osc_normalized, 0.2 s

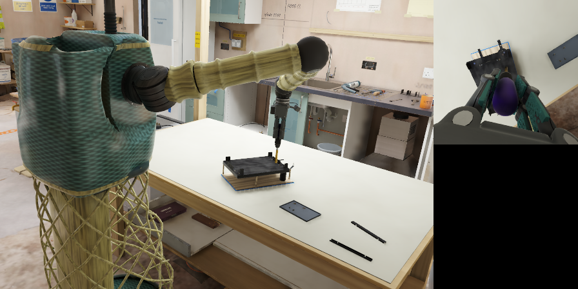R 712 -347 252, 0 2 -100, -89 -46 -1, 32. Base. Camera -808 -1196 800, 73 59 -34, 64 -77 4

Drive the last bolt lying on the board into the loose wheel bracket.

[0.010, -0.013, 0.003, 0.001, 0.001, -0.114, 1.00, 0.000, 0.000, 0.000]
